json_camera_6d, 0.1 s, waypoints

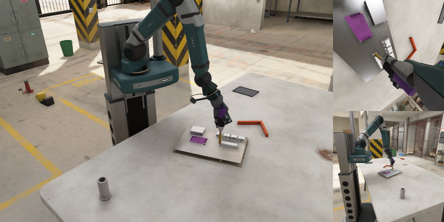R 272 66 1240, 31 84 -46, 54 24 81, 0, tips 71 92 78, 22 49 85, 5 42 73. Base. Camera 815, -4 -88 -48
{"arm": {"position": [0.272, 0.066, 1.240], "rotation": [-0.787, 0.491, 0.374, 0.536, 0.245, 0.808], "gripper": 0.000, "thumb": [0.071, 0.092, 0.078], "index": [0.022, 0.049, 0.085], "middle": [0.005, 0.042, 0.073]}, "base": [0.000, 0.000, 0.000]}

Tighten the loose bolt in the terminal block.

{"arm": {"position": [0.272, 0.057, 1.238], "rotation": [-0.784, 0.496, 0.373, 0.537, 0.242, 0.808], "gripper": 0.000, "thumb": [0.064, 0.096, 0.080], "index": [0.022, 0.048, 0.080], "middle": [0.005, 0.043, 0.066]}, "base": [0.000, 0.000, 0.001]}
